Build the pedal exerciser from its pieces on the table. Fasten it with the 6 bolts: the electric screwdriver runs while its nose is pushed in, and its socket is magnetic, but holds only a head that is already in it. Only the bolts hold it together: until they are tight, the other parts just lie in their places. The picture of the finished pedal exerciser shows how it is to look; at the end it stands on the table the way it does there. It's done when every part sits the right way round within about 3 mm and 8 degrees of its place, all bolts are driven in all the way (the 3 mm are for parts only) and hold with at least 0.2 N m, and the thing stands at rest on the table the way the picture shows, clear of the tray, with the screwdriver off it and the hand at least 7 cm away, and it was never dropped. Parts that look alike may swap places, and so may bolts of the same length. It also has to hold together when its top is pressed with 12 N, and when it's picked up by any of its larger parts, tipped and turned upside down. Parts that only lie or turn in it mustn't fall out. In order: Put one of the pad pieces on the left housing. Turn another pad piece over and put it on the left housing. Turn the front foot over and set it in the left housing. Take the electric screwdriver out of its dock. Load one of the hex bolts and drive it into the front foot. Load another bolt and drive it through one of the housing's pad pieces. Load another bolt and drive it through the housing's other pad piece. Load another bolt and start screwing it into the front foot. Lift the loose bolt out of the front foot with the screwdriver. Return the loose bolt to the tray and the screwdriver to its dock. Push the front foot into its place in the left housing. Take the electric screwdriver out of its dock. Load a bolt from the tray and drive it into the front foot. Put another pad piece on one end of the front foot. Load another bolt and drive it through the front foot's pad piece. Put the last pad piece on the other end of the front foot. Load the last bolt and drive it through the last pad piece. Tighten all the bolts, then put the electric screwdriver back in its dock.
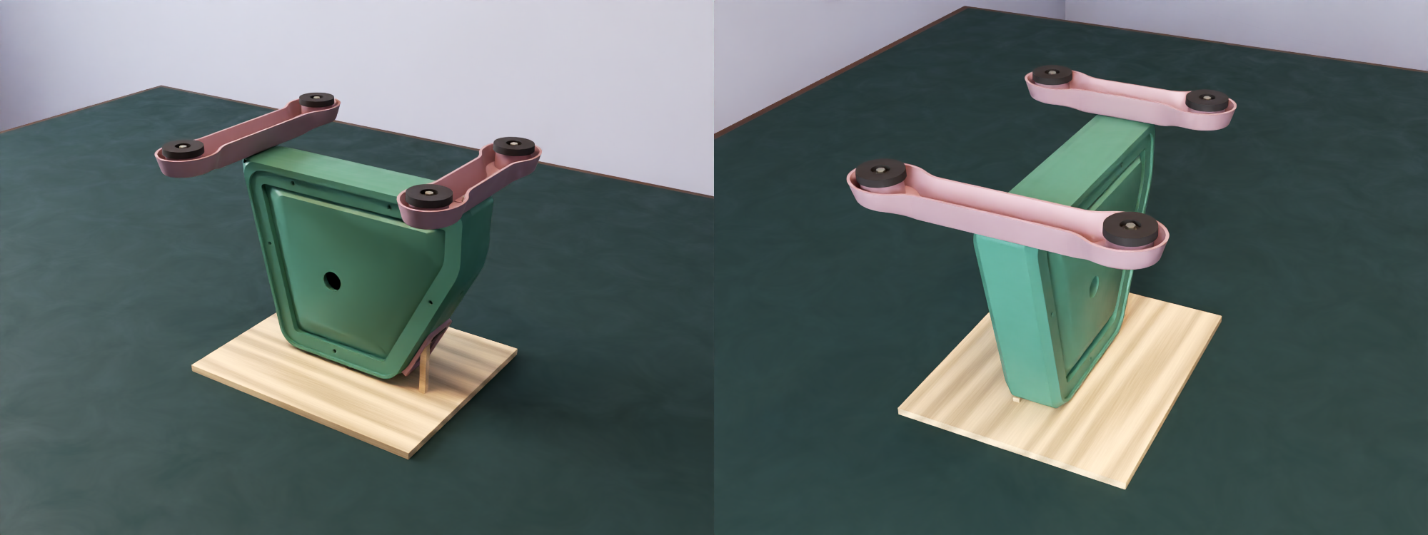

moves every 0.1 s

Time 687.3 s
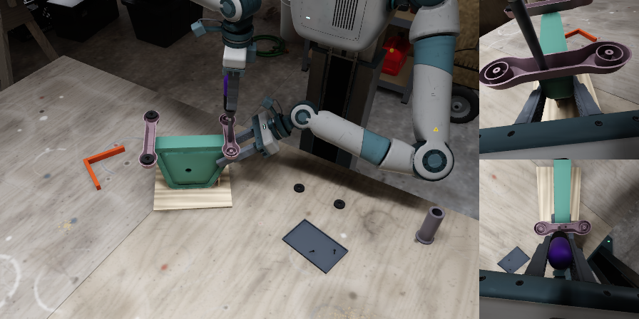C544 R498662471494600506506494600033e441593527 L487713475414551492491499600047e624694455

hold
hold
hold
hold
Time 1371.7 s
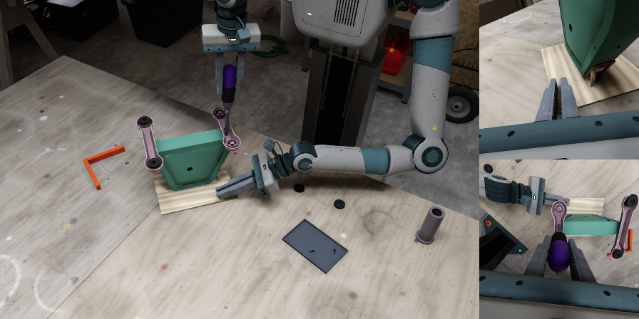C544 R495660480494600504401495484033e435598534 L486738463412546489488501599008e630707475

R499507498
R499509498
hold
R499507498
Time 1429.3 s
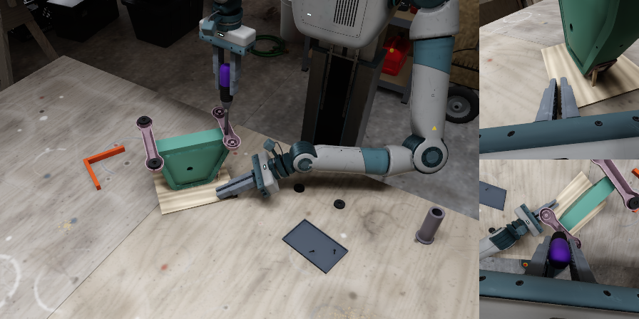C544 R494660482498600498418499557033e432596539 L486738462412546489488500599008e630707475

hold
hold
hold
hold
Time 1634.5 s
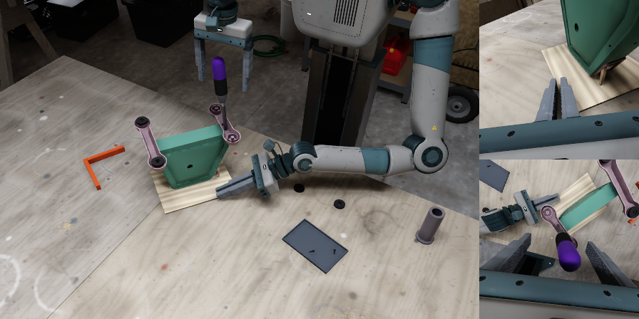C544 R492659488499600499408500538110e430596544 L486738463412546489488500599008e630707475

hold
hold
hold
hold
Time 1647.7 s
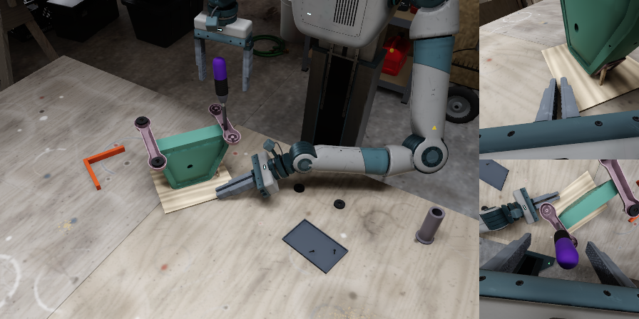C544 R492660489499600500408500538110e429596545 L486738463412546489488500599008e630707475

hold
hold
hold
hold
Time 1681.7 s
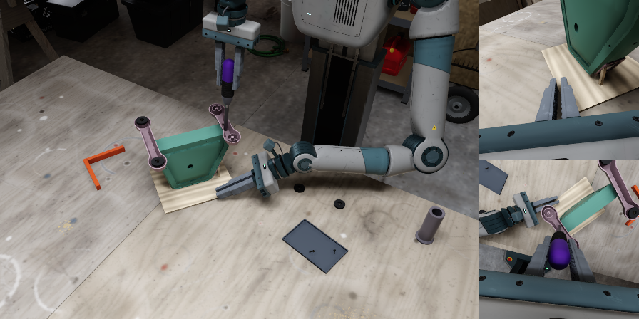C544 R494661488494600496408496538033e431595541 L486738463412546489488500599008e630707475

R499507501503501502500
hold
hold
hold
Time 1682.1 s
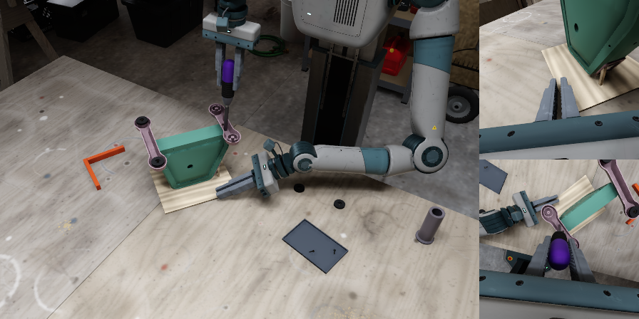C544 R495661488494600497408496539033e431595541 L486738463412546489488500599008e630707475

hold
R498502499503500501500
R496497498503500499500
R494496497503500496500
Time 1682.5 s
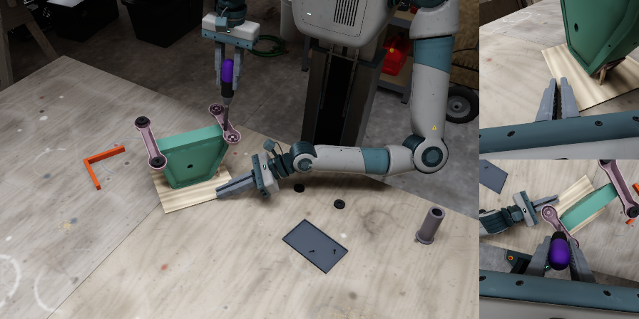C544 R494660487495600497408496539033e431595541 L486738463412546489488500599008e630707475

R492495497503500495500
hold
R495497498502500497500
hold
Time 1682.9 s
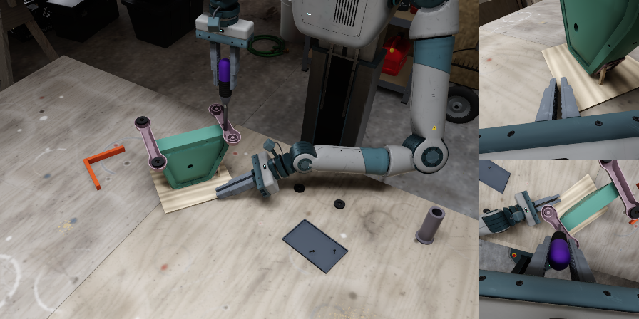C544 R493660487499600498408500538033e430596544 L486738463412546489488500599008e630707475

R498498499
hold
hold
hold
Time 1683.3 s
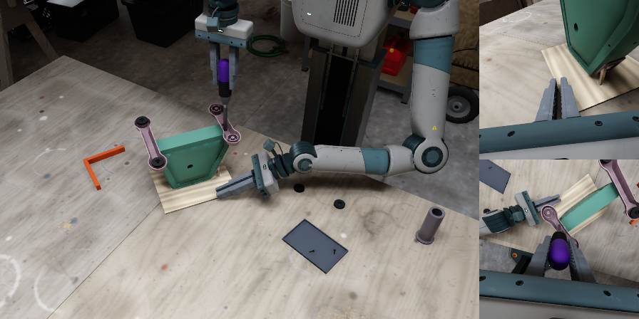C544 R493660487499600498408500538033e429596544 L486738463412546489488500599008e630707475

hold
hold
hold
hold
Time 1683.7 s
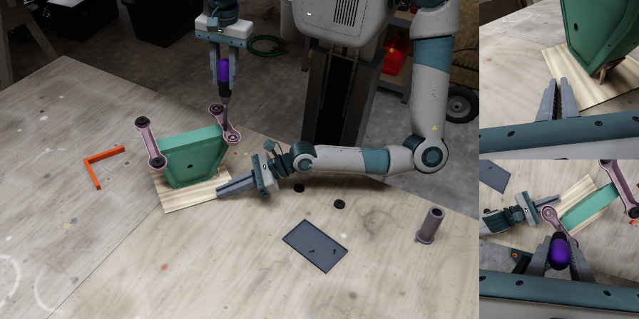C544 R493660487499600498408500538033e429596544 L486738463412546489488500599008e630707475

hold
R499499500
R499498500
R499498500
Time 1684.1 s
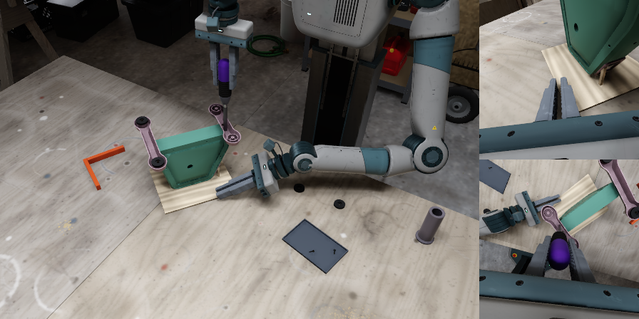C544 R492660487500600498408500539033e429596544 L486738463412546489488500599008e630707475

hold
hold
hold
hold
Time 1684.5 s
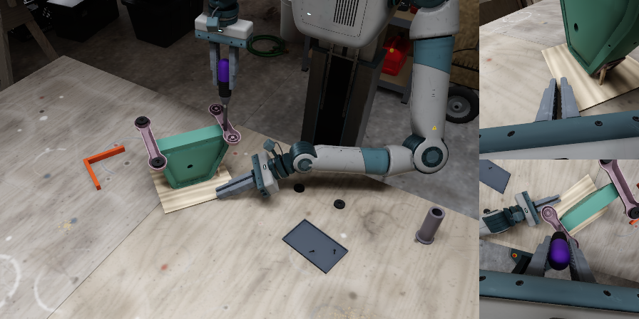C544 R492660487499600498408500538033e429596544 L486738463412546489488500599008e630707475

hold
hold
hold
hold
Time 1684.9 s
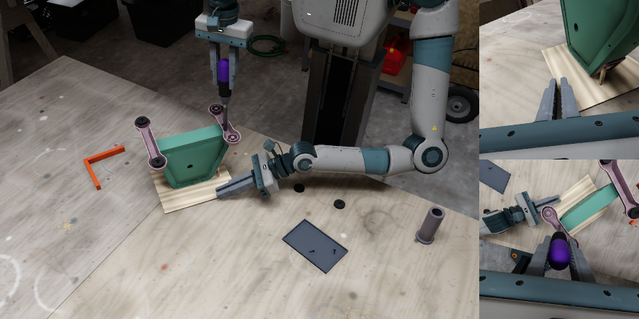C544 R492660487499600498408500539033e429596544 L486738463412546489488500599008e630707475

hold
hold
hold
hold
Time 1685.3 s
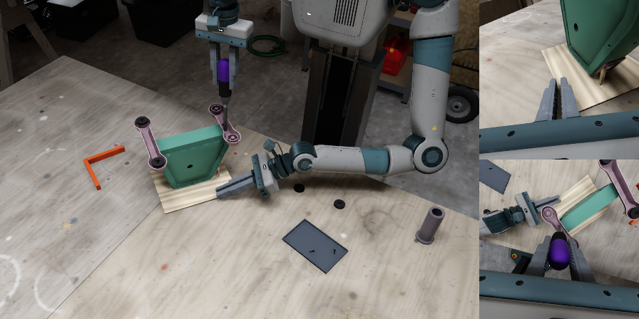C544 R492660487499600497408500538033e429596544 L486738463412546489488500599008e630707475

hold
hold
hold
hold
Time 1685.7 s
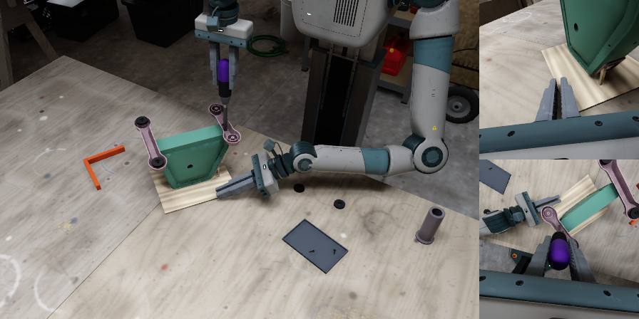C544 R492660487499600497408500538033e429596544 L486738463412546489488500599008e630707475

R500499501503500501500
R501499500503500504500
R503500500503500507500
R505500500
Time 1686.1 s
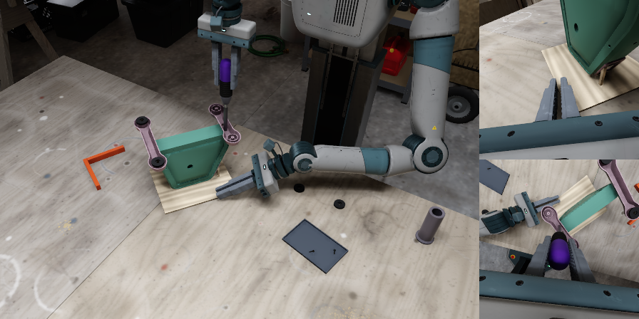C544 R493660487497600497408498539033e430595543 L486738463412546489488500599008e630707475

R506501500503500505500
R504504500
R502507500504500503500
R501509500
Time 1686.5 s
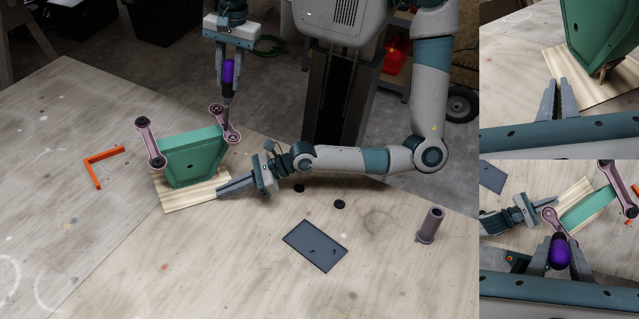C544 R495660486493600498408495538033e432594540 L486738463412546489488500599008e630707475

R500510500
hold
hold
R500507500
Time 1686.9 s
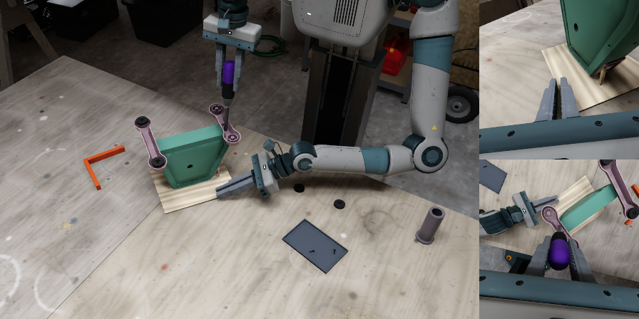C544 R495661486493600498408494538033e432595539 L486738463412546489488500599008e630707475

hold
hold
R499506500
R497502500503500499500
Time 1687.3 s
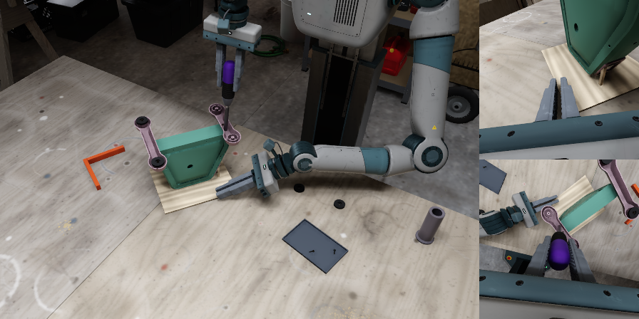C544 R495661486493600498408494538033e432595539 L486738463412546489488500599008e630707475

R495499500503500497500
R493497500503500495500
R493497501503500495500
R494499500
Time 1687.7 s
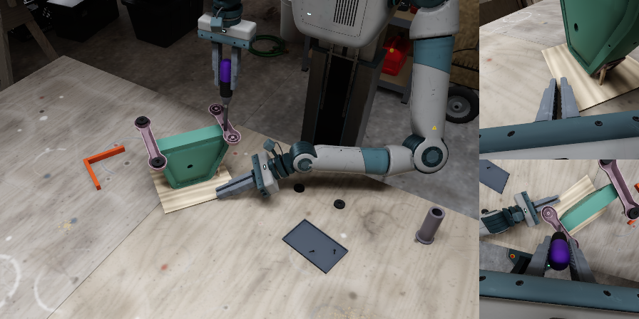C544 R493660486497600498408498538033e431596542 L486738463412546489488500599008e630707475

Re498499505
hold
hold
hold
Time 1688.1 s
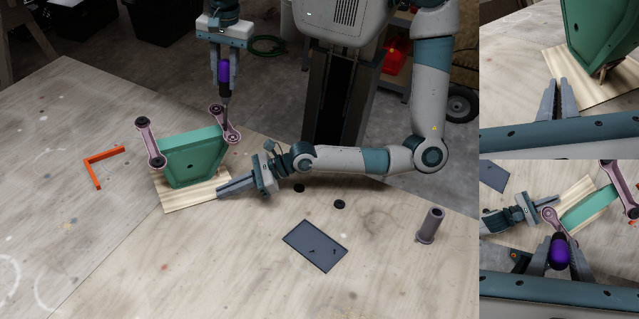C544 R493660486499600499408499538033e430596543 L486738463412546489488500599008e630707475

hold
hold
R499500501
hold
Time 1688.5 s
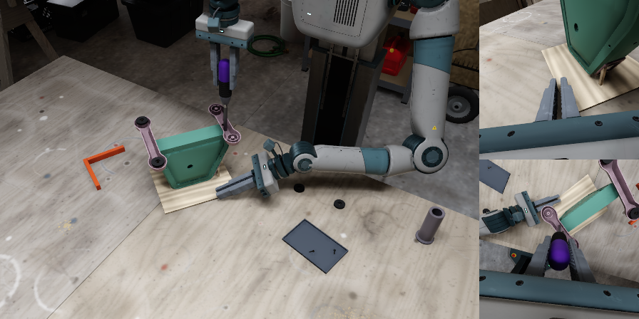C544 R493660486499600498408499538033e430596543 L486738463412546489488500599008e630707475

hold
hold
hold
hold
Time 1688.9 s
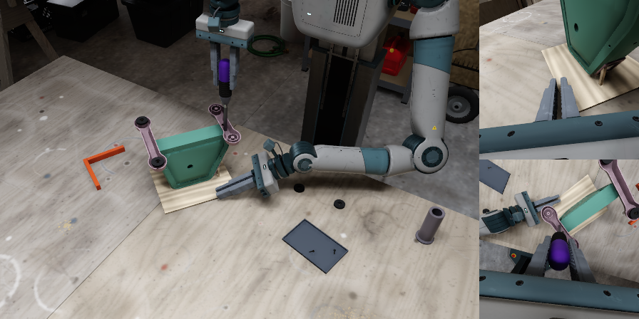C544 R493660486499600498408499538033e430596543 L486738463412546489488500599008e630707475

hold
hold
hold
hold
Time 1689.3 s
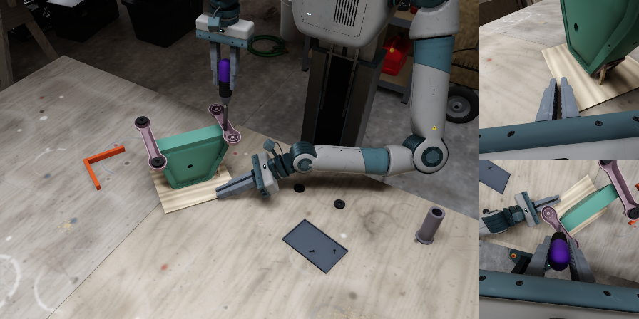C544 R493660487498600498408499538033e430596543 L486738463412546489488500599008e630707475

hold
hold
hold
hold
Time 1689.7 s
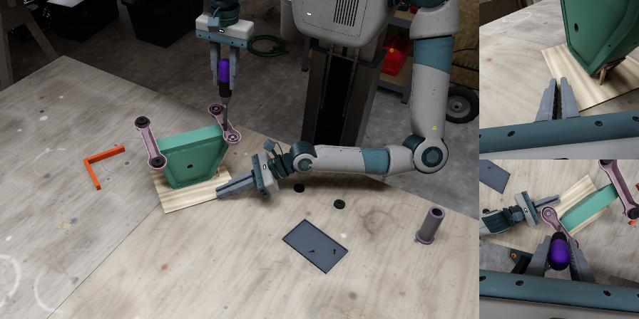C544 R493660487499600498408499538033e430596543 L486738463412546489488500599008e630707475

hold
hold
hold
hold
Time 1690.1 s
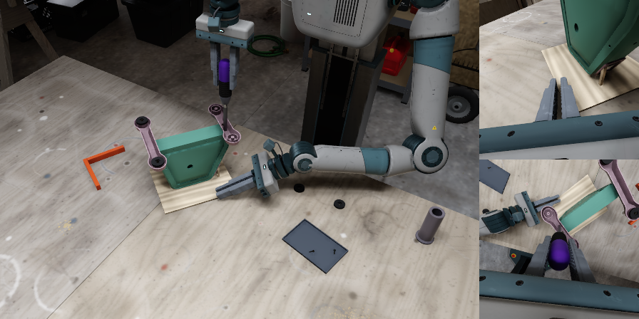C544 R493660486498600498408499538033e430596543 L486738463412546489488500599008e630707475

hold
hold
hold
hold
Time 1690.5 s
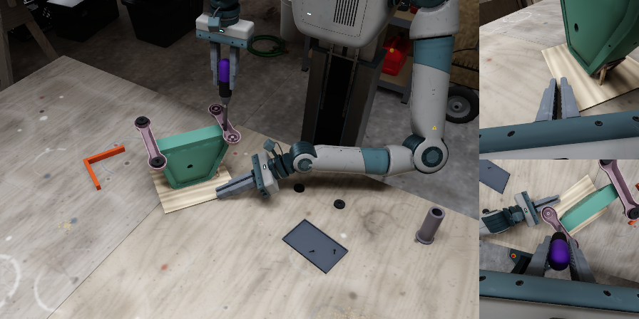C544 R493660486498600498408499538033e430596543 L486738463412546489488500599008e630707475

hold
R500500500503500502500
R502500500503500505500
R505501500503500507500
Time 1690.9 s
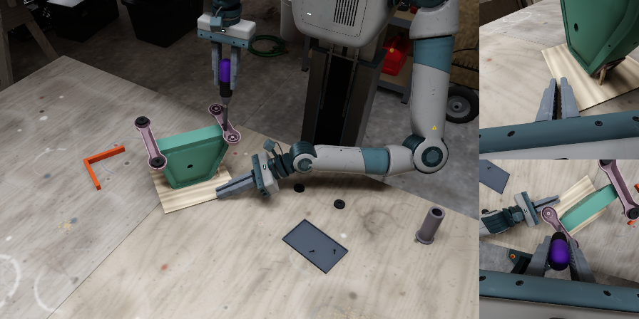C544 R493660486497600498408498538033e430596542 L486738463412546489488500599008e630707475

R506501501
R505503501
R502506501e506497492
R501509501 Le495501501
